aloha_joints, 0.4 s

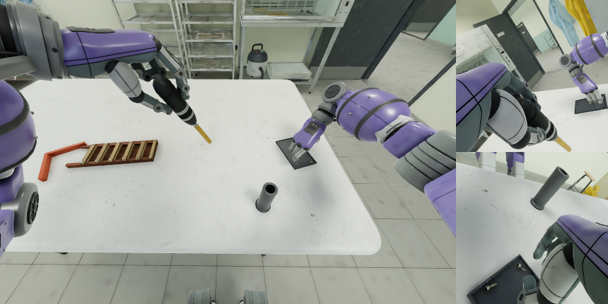R joints 98 37 -69 50 106 -102 -118, 530 -261 795, -1 3 -100, -65 76 3, 17, tips 17 25 107, 17 69 108, 6 44 74, -10 40 66. L joints 77 41 -8 138 76 -86 21, 430 95 1090, 26 -36 -90, -62 65 -44, 22, tips 15 -25 125, 24 -62 125, 6 -61 126, -10 -43 56. Torso joints 360. Base. Head 0 50. Camera 184 0 1235, 64 0 -77, 0 -100 0
[1.348, 0.718, -0.146, 2.410, 1.335, -1.498, 0.359, 0.23, 0.015, -0.025, 0.125, 0.024, -0.062, 0.125, 0.006, -0.061, 0.126, -0.010, -0.043, 0.056, 1.717, 0.654, -1.204, 0.876, 1.849, -1.785, -2.063, 0.17, 0.017, 0.025, 0.107, 0.017, 0.069, 0.108, 0.006, 0.044, 0.074, -0.010, 0.040, 0.066, 0.360, 0.000, 0.000, 0.000, 0.000, 0.873]

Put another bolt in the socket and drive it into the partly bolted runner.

[1.349, 0.718, -0.144, 2.411, 1.337, -1.498, 0.360, 0.07, 0.016, -0.048, 0.117, 0.022, -0.053, 0.122, 0.006, -0.049, 0.120, -0.010, -0.043, 0.056, 1.718, 0.602, -1.223, 0.796, 1.816, -1.818, -2.165, 0.17, 0.017, 0.024, 0.107, 0.017, 0.069, 0.108, 0.006, 0.044, 0.073, -0.010, 0.041, 0.066, 0.360, 0.000, 0.000, 0.000, 0.000, 0.872]
